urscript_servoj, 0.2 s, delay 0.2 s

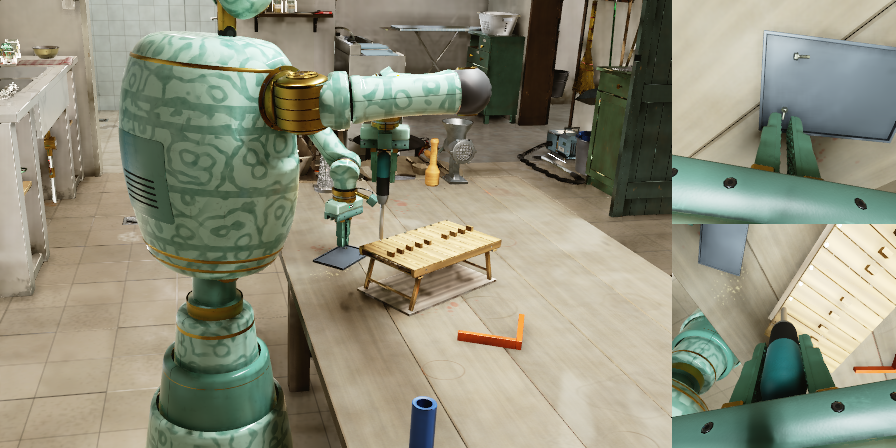R joints 101 38 -100 120 -121 100 6, 386 -136 1035, 1 -1 -100, 71 -71 1, 31. L joints 90 4 -141 71 -87 47 -32, 473 87 785, 0 0 -100, -99 -14 0, 8. Torso joints 380. Base. Camera -816 -1275 1507, 64 69 -34, 74 -67 2
servoj([1.7573, 0.6707, -1.7367, 2.1013, -2.1035, 1.7375, 0.1085]) # right
rq_move(183) # right
servoj([1.5670, 0.0680, -2.4544, 1.2399, -1.5258, 0.8236, -0.5538]) # left
rq_move(236) # left
set_torso([0.380])
set_base([0.000, 0.000, 0.0000])

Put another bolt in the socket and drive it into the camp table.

servoj([1.7497, 0.6713, -1.7391, 2.0962, -2.1042, 1.7306, 0.1058]) # right
rq_move(255) # right
servoj([1.5668, 0.0677, -2.4539, 1.2386, -1.5249, 0.8247, -0.5558]) # left
rq_move(235) # left
